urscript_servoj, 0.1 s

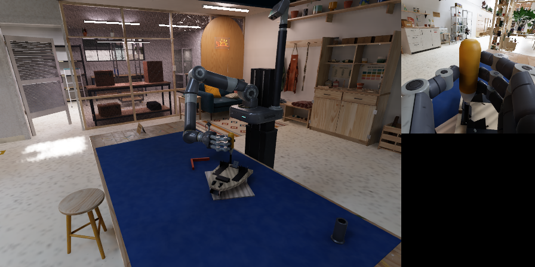R joints 17 65 18 107 19 102 -104, 396 241 219, -49 87 2, 87 49 0, 28, tips 0 -25 174, 30 26 178, 0 26 178, -30 26 177. Torso joints 820. Base. Camera 1134 1188 690, -47 -82 -33, -86 50 -2
servoj([0.2901, 1.1264, 0.3204, 1.8723, 0.3234, 1.7727, -1.8085])
rq_move(209)
set_thumb([0.000, -0.025, 0.174])
set_index([0.030, 0.026, 0.178])
set_middle([0.000, 0.026, 0.178])
set_ring([-0.030, 0.026, 0.177])
set_torso([0.820])
set_base([0.000, 0.000, 0.0000])

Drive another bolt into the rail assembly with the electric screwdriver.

servoj([0.2889, 1.1320, 0.3199, 1.8692, 0.3243, 1.7699, -1.8098])
rq_move(233)
set_thumb([0.000, -0.003, 0.165])
set_index([0.030, 0.012, 0.173])
set_middle([0.000, 0.016, 0.175])
set_ring([-0.030, 0.012, 0.173])
set_base([0.000, 0.000, -0.0001])
